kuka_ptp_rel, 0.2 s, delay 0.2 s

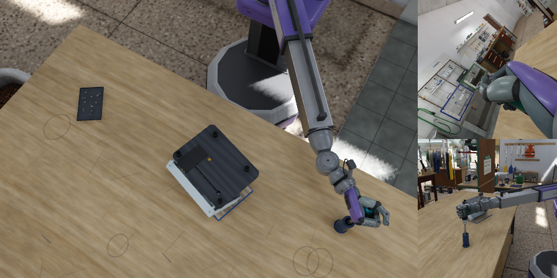R joints -40 87 297 102 -24 -9, 722 714 259, -18 98 6, 98 18 -3, 0, tips 37 64 101, 19 32 74, 5 28 75, -9 26 73, -22 30 73. Torso joints 545. Base. Camera 1144 405 1300, -33 -22 -92, -52 85 -2

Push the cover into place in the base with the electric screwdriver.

PTP_REL {A1 0.01, A2 0.61, A3 0.1, A4 -1.42, A5 0.05, A6 1.54}
SET_ring({ring_x 0.1, ring_y 0.0, ring_z -1.3})
